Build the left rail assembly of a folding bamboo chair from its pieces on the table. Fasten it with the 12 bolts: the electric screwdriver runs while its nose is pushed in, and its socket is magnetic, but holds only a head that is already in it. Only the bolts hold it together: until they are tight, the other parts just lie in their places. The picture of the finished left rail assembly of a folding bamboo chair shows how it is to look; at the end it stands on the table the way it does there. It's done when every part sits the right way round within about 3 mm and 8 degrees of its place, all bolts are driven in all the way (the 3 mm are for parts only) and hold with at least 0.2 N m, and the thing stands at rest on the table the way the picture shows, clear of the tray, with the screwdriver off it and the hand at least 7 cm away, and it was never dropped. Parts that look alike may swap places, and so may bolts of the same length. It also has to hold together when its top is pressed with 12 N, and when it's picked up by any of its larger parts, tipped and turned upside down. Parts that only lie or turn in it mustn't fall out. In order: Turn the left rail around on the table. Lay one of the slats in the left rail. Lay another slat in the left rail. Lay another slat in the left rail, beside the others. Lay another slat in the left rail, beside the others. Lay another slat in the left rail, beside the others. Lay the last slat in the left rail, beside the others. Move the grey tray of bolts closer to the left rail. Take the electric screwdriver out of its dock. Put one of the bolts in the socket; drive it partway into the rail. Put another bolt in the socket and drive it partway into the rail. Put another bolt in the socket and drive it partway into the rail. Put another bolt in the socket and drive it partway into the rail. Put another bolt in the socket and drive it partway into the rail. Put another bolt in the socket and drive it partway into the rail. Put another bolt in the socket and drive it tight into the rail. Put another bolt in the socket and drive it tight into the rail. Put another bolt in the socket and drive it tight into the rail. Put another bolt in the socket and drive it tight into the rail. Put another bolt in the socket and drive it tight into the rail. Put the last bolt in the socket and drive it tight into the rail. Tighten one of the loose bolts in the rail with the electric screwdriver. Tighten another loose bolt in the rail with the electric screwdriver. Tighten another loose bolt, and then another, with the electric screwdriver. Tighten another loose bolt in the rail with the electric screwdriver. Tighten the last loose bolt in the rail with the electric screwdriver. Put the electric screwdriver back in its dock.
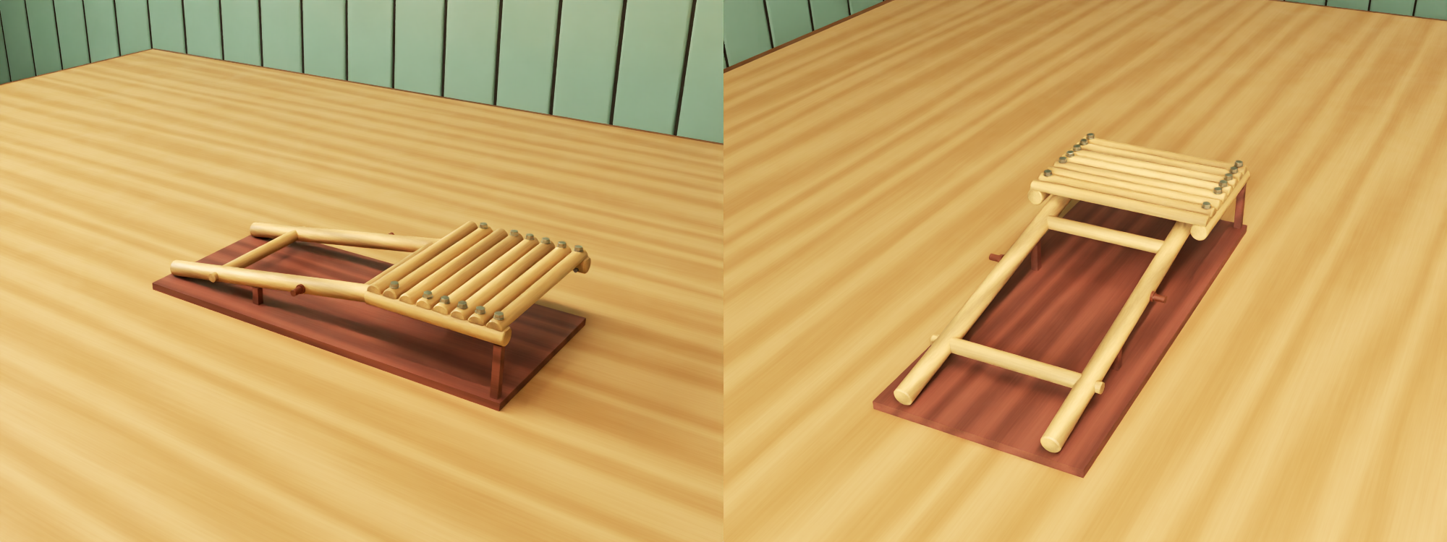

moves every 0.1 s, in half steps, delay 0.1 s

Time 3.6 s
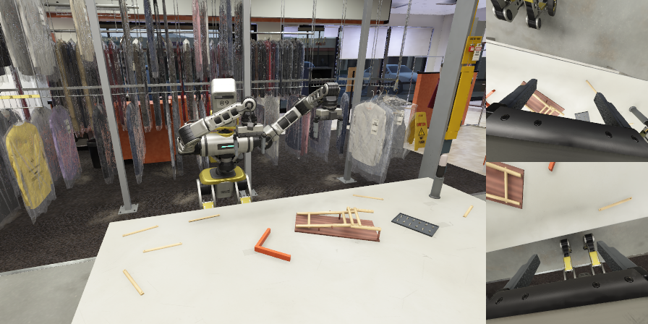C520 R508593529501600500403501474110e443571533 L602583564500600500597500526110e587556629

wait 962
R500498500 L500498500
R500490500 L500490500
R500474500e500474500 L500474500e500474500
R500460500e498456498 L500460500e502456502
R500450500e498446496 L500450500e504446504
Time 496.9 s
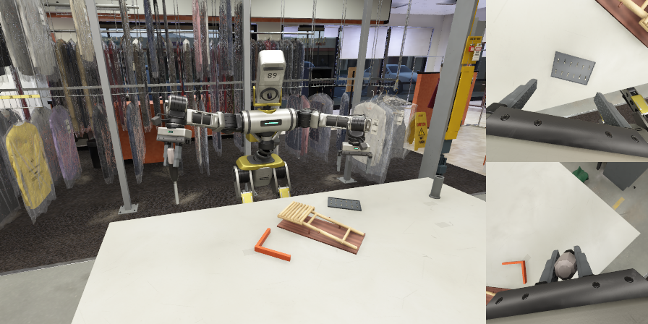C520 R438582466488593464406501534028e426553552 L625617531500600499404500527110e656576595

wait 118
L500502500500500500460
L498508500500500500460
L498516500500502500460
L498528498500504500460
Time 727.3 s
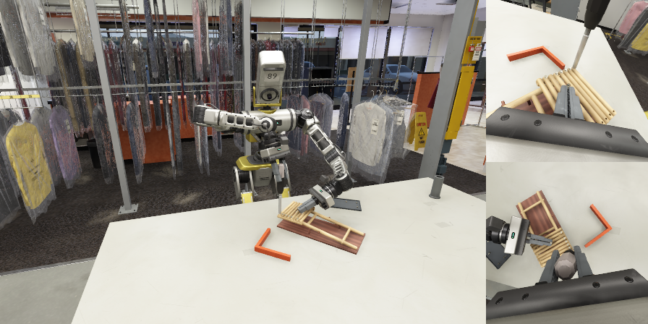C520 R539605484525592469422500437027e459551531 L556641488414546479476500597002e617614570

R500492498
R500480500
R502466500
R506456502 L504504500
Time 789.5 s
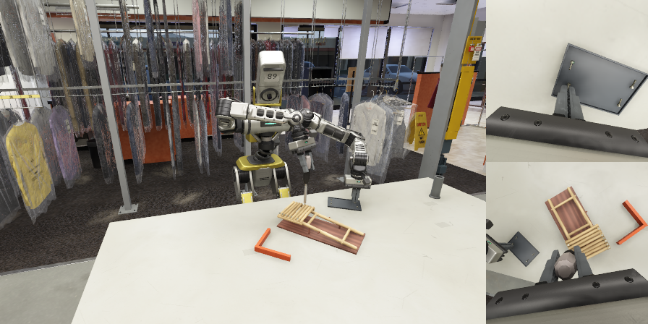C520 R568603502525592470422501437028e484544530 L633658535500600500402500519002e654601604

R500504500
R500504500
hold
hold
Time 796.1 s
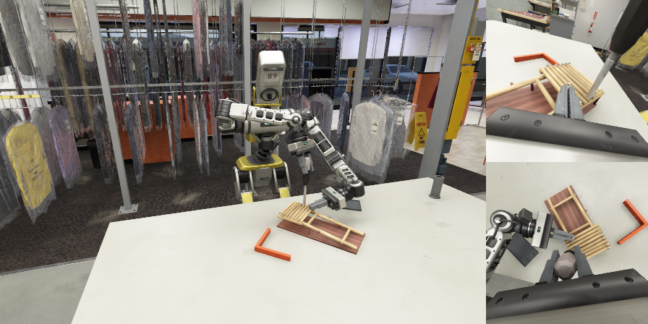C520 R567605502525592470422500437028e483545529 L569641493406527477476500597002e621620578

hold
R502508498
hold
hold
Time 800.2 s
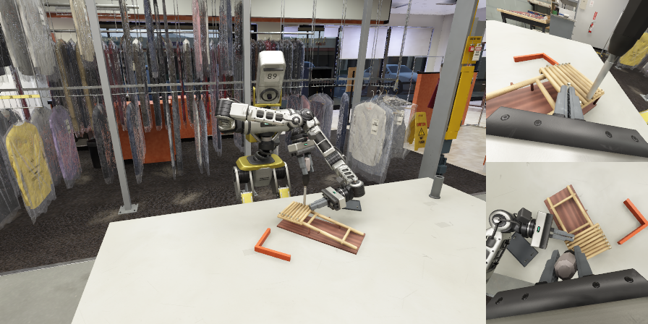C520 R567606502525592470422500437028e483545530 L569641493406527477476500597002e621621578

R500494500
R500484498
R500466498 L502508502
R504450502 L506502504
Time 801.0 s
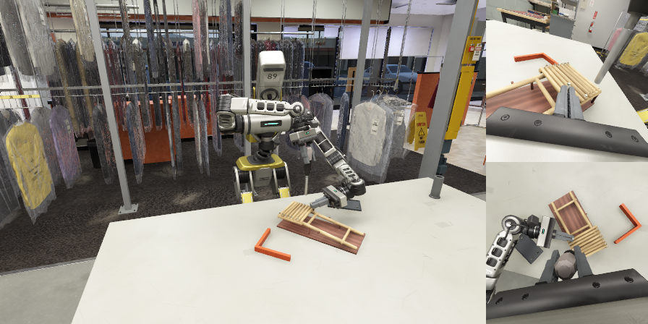C520 R570593504525592470422501437028e485540532 L571639495406527477476500597002e624621580

R548464532 L538480566498500514500
R546480532 L534480568496502514500
R540490526 L528478562496502512500
R528498518 L518480546498500508500
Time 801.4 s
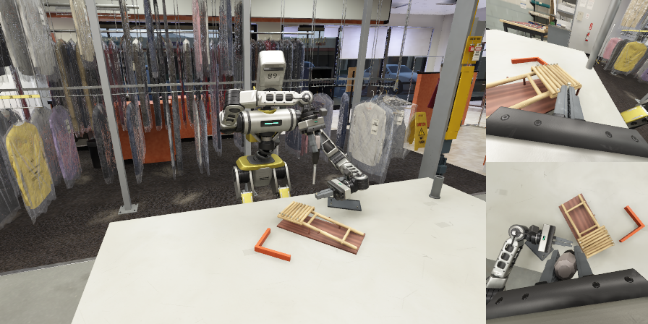C520 R580584511525592470422500437028e496536536 L580634510404516476476500597002e633626597

R516500510 L508484528e508508528
R506500504 L502490514500502502500
R502500502
hold
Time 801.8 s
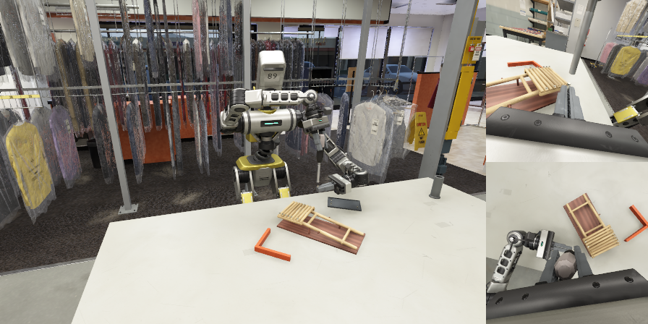C520 R583584513525592470422501437028e498536536 L582631516404513477476500597002e634627601

R500500500
hold
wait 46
R500500500
R500506502
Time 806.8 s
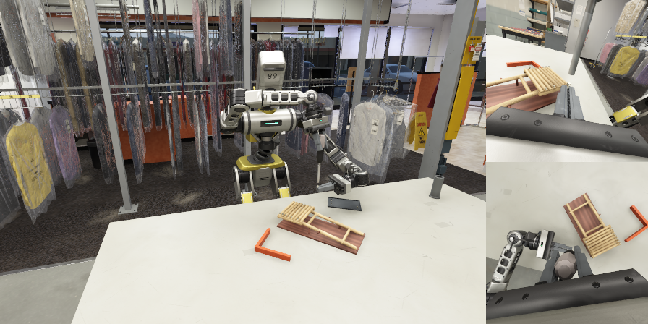C520 R584584513525592470422501437027e498536536 L582631516404513477476500597002e634627601

R502512502e502500502
R502516500
R502518502
R500516502
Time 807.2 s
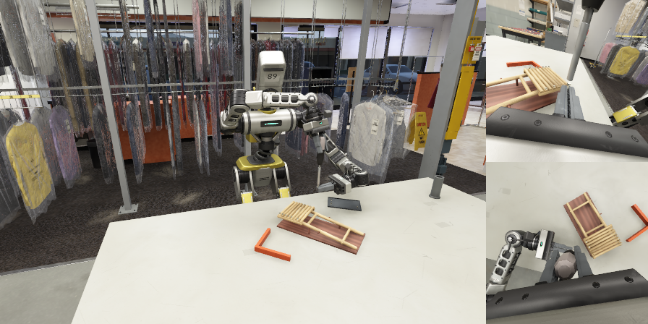C520 R584588513525592470422501437027e498537536 L582631516404513477476500597002e634627601

R498510502
R498506500
R500508500
R500510500
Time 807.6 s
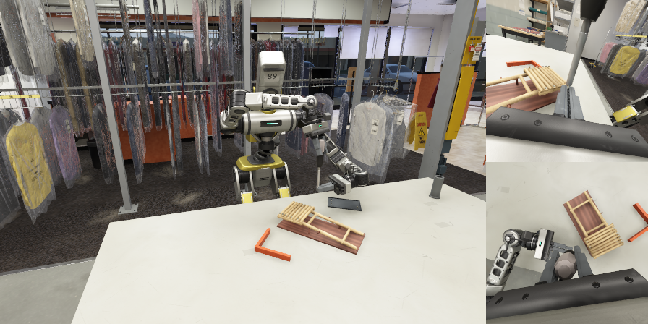C520 R584590514525592470422501437027e498537536 L582632516404514477476500597002e634627601

R500512502
R500514500
hold
hold
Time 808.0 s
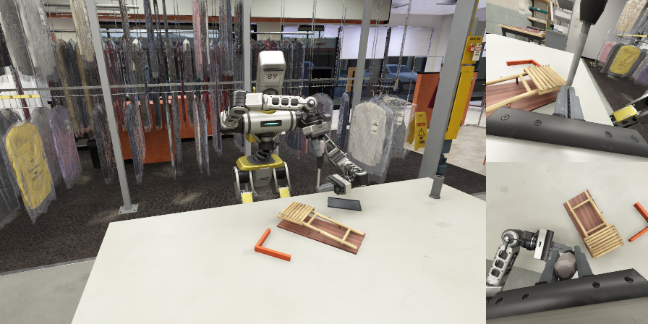C520 R584591514525592470422501437027e498538535 L582632516404514477476500597002e634627601

R500506500
R500500500
R500496500
R500494500
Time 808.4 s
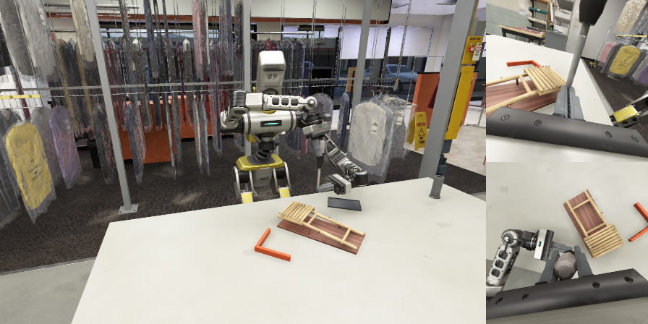C520 R584590514525592470422501437027e498538535 L582631516404514477476500597002e634627601

R500494500
hold
hold
hold
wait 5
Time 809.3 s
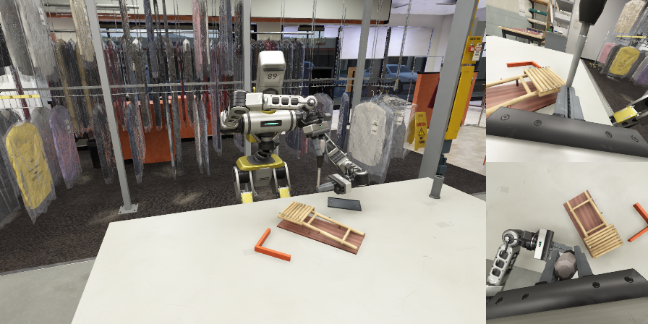C520 R584590513525592470422501437027e498538535 L582631516404513477476500597002e634627601

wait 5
L500502500500500500514
L500502500500500500512
hold
hold
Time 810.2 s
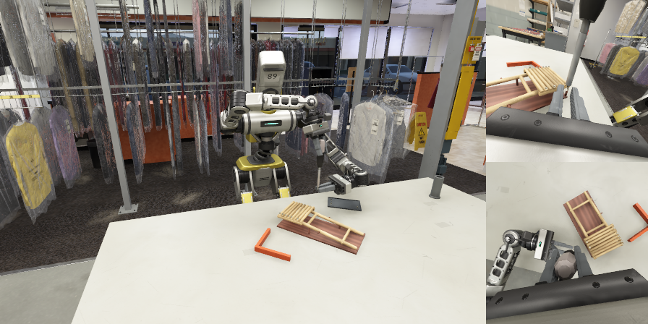C520 R584590513525592470422501437027e498538536 L582631516404513477476500597014e634627601

L502498500
L508498502
L516498504
L524498508496500494500
R498498500 L528498510490502488496
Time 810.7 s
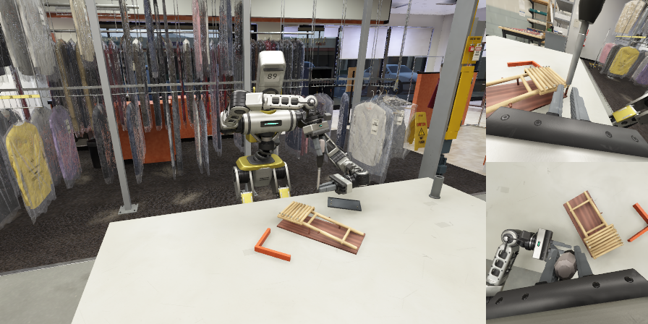C520 R584590513525592470422501437027e498538536 L584631516404514477476500597014e635626602

R490500496 L530498514482506480500
R480502490 L528498516474510470500
R462506484e464496492 L520498516468514462500
R448512478 L516500518464516456500
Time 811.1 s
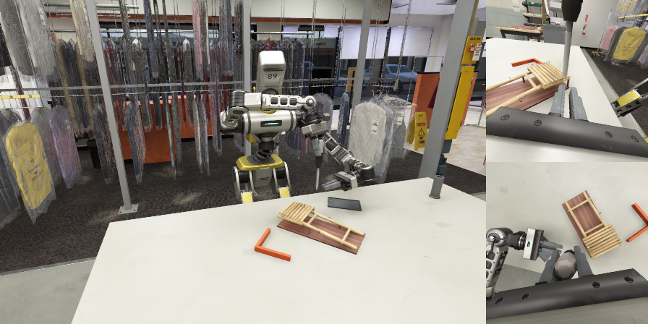C520 R581590512525592470422501437027e494538534 L591631520406528478484520597010e641621603

R442518474 L514502518462520454500
R444526474 L512502518462524454500
R454528478 L514500518464528454500
R466526486e470508496 L514500520468530454500
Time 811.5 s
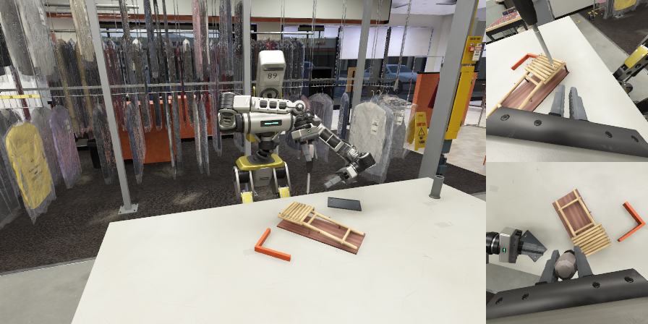C520 R569595506525592470422501437027e483540531 L594631524418554481512548587010e646615604

R478520492 L514504520470534454500
R488512496 L516510520472538456500
R494506498 L516514518474540456500
L516520518476540456500
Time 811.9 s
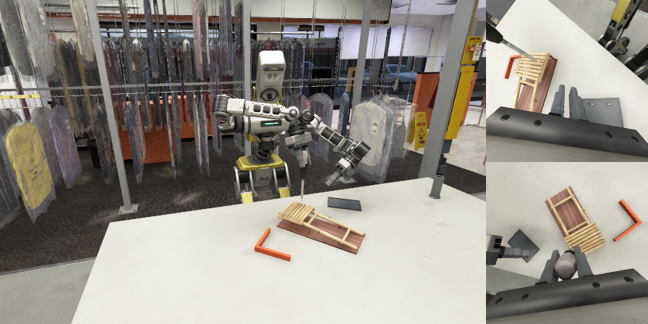C520 R565599504525592470422501437027e480541531 L596632527434574486547555569010e648611603

L518524520480542458500
L520528520484546460500
L518528518488548460500
L518528518492550460500
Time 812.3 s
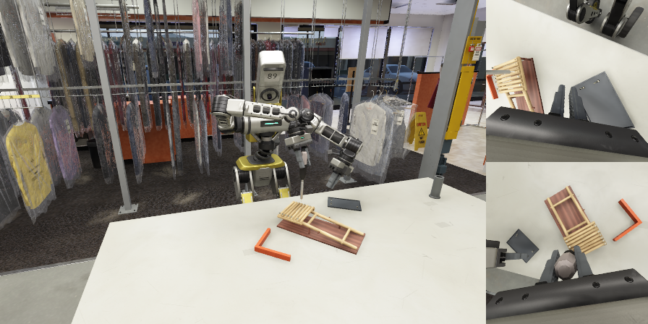C520 R564600504525592470422500437027e480541531 L600637532458590491582542539010e650608601

L518528520494550460500
L518526520496548462500
L516522516498544468500
R500500502 L514518512500536474500e502482484
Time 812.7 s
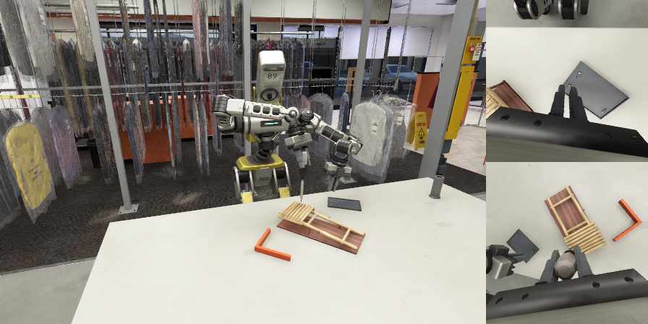C520 R564600504525592470422500437027e480541531 L605644536488599498599512498010e649605597

L510512508502526480500
L506506506502516488500
hold
L500500500500502498500
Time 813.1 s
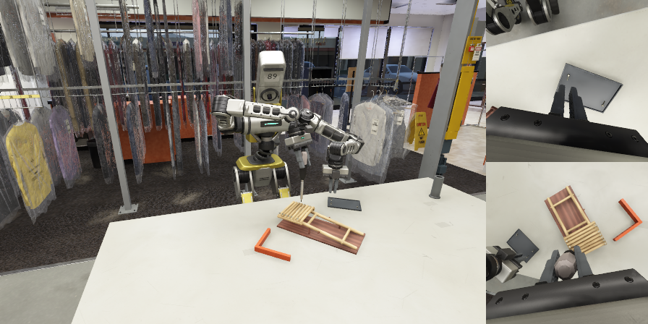C520 R564600504525592470422500437027e480542531 L607646538500600500598500481010e649603595

R500498500 L500500500
hold
hold
hold
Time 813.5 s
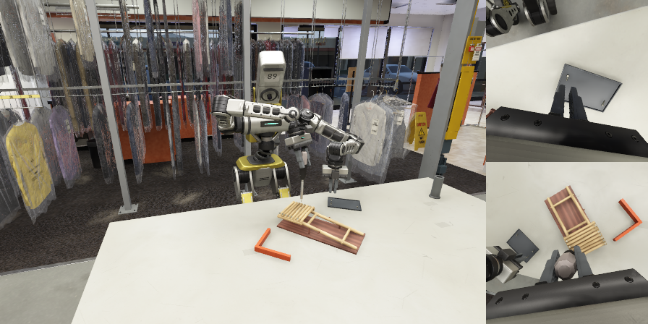C520 R565600504525592470422501437027e480542531 L607646538501600500598499480010e649603595

hold
hold
hold
hold
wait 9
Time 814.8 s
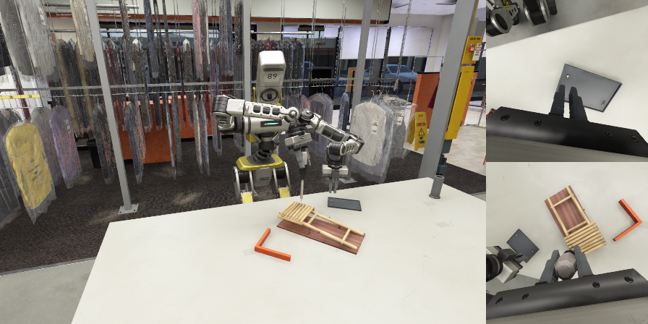C520 R565600504525592470422501437027e480542531 L607646538501600500598499480010e649603595

hold
hold
hold
hold
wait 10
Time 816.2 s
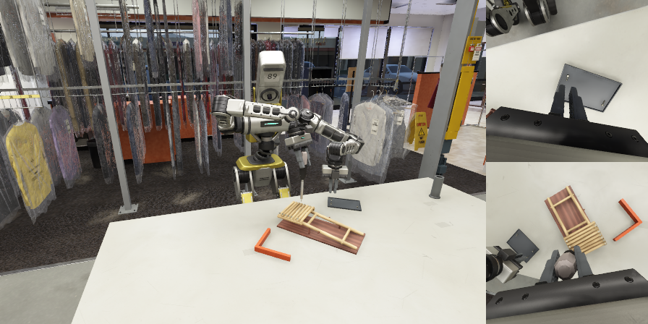C520 R565600504525592470422501437027e480542531 L607646538501600500598499480010e649603595

hold
hold
hold
L500502500
R500502500 L500508502500500504500
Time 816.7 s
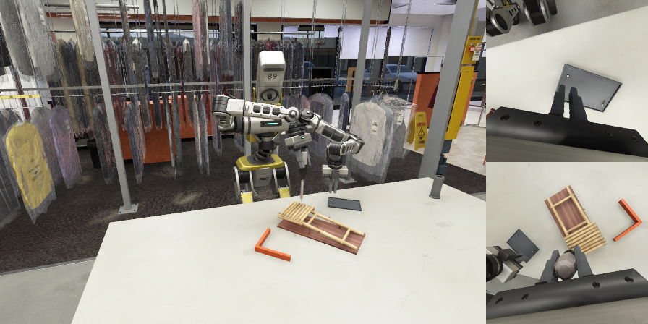C520 R565600504525592470422501437027e480542531 L607646538501600500598499480010e649603595

R500504500 L500516506502498508500
R502508500 L500524508502498514500
R502508500 L500532508502498518500
R500508500 L500536508502498514500
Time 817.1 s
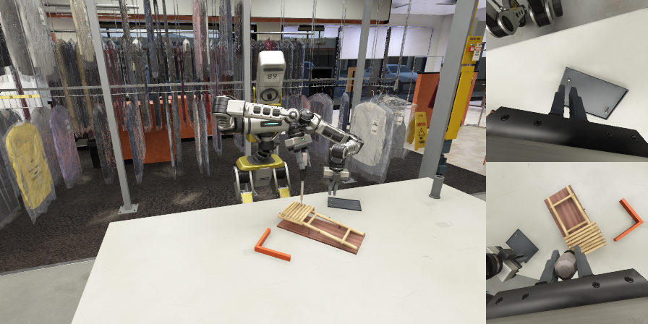C520 R565601504525592470422501437027e480542531 L607650539493600501598507481010e650604598

R500506500 L500534506502500510500
R500506500 L500526502
R500508500 L500516500500500502500
L500508500
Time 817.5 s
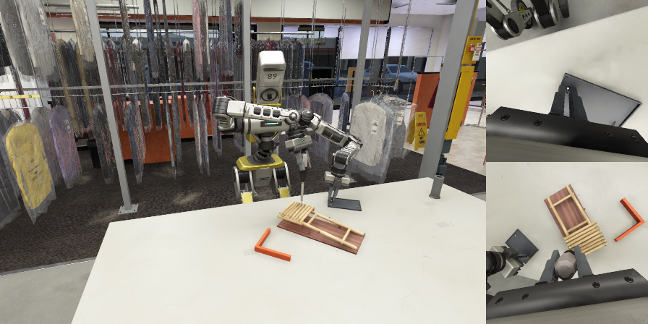C520 R565602504525592470422501437027e480543530 L607657540486599502597514482010e651606601

R500506498 L500506500
hold
hold
hold
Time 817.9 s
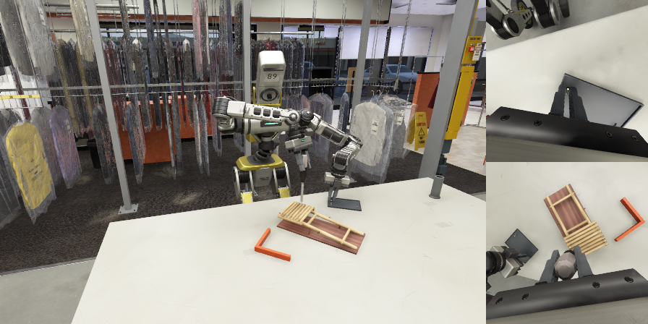C520 R565603504525592470422501437027e480543530 L607657540486599502597514482010e651607602

hold
L500504500500500500497
hold
hold
